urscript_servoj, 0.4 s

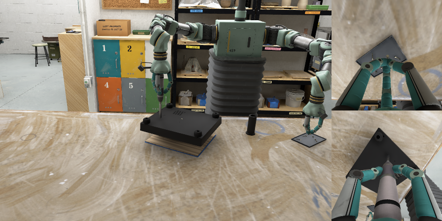R joints 110 47 -124 61 -95 94 -6, 584 -450 242, 2 3 -100, -97 26 -1, 23, tips 0 -18 145, 20 11 146, -15 8 146. L joints 86 34 -111 70 -108 78 -45, 589 267 60, 1 0 -100, 51 -86 0, 0, tips 0 4 146, 4 -1 146, -5 -4 146. Torso joints 378. Base. Camera 1805 -383 641, -93 -3 -38, -4 100 1
servoj([1.9217, 0.8189, -2.1725, 1.0653, -1.6659, 1.6478, -0.0981]) # right
rq_move(214) # right
set_thumb([0.000, -0.018, 0.145]) # right
set_index([0.020, 0.011, 0.146]) # right
set_middle([-0.015, 0.008, 0.146]) # right
servoj([1.4954, 0.5887, -1.9396, 1.2298, -1.8881, 1.3676, -0.7814]) # left
rq_move(255) # left
set_thumb([0.000, 0.004, 0.146]) # left
set_index([0.004, -0.001, 0.146]) # left
set_middle([-0.005, -0.004, 0.146]) # left
set_torso([0.378])
set_base([0.000, 0.000, 0.0000])

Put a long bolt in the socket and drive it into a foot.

servoj([1.9130, 0.8209, -2.1697, 1.0721, -1.6665, 1.6366, -0.0877]) # right
rq_move(216) # right
set_thumb([0.001, 0.010, 0.127]) # right
set_index([-0.021, -0.013, 0.111]) # right
set_middle([0.022, -0.007, 0.117]) # right
servoj([1.4961, 0.5888, -1.9396, 1.2299, -1.8872, 1.3684, -0.7826]) # left
rq_move(163) # left
set_thumb([0.000, -0.027, 0.121]) # left
set_index([-0.032, 0.019, 0.108]) # left
set_middle([0.032, 0.019, 0.107]) # left
set_base([0.000, 0.000, 0.0004])
